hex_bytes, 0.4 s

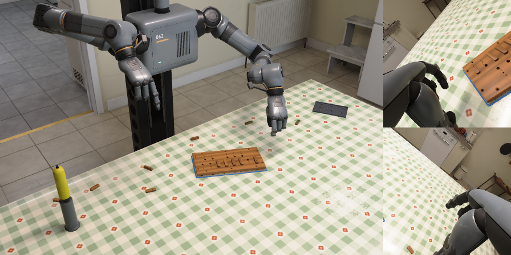R -158 604 1087, 0 100 0, 58 0 -81, 71, tips 17 -13 122, 29 105 124, 6 44 75, -13 40 67. L 298 856 1279, 0 100 2, -14 -2 99, 26, tips 17 -17 108, 27 -76 109, 6 -44 75, -13 -40 66. Base. Camera 950, -1 55 84, 100 2 0

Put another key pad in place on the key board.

80080080080080080042E8008008008008008008008008008008008004EEB0882281D7F3AC0B73800800800800800800800800800800800800800800800
